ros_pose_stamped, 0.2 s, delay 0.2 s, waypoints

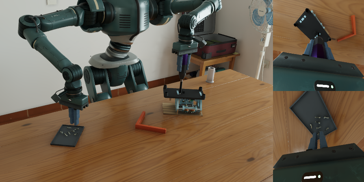R 385 -460 48, 0 0 -100, -88 -48 0, 10. L 463 40 220, -1 0 -100, 0 -100 0, 32. Base. Camera 1435 -905 688, -74 53 -40, 57 82 4
right_pose: {position: {x: 0.3854, y: -0.4598, z: 0.0483}, orientation: {x: 0.861, y: -0.508, z: -0.001, w: 0.001}}
right_gripper: {position: 0.0096}
left_pose: {position: {x: 0.4632, y: 0.0398, z: 0.2197}, orientation: {x: -1.000, y: -0.002, z: 0.004, w: 0.002}}
left_gripper: {position: 0.0320}
base: {forward: 0.0000, left: 0.0000, turn_left: 0.000}

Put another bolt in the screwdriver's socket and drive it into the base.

right_pose: {position: {x: 0.3844, y: -0.4599, z: 0.0458}, orientation: {x: 0.862, y: -0.508, z: -0.001, w: 0.002}}
right_gripper: {position: 0.0098}
left_pose: {position: {x: 0.4630, y: 0.0403, z: 0.2206}, orientation: {x: -1.000, y: -0.003, z: 0.002, w: 0.000}}
left_gripper: {position: 0.0002}
base: {forward: -0.0003, left: 0.0003, turn_left: 0.000}
